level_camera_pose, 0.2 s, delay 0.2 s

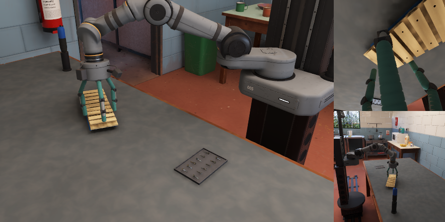R -234 571 988, 6 98 -16, -34 18 92, 110. Base. Camera 612, 1 49 87, 100 -1 0
R441643497506598484466518592110 B500500500

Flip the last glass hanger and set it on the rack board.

R441643497506598484466517592107
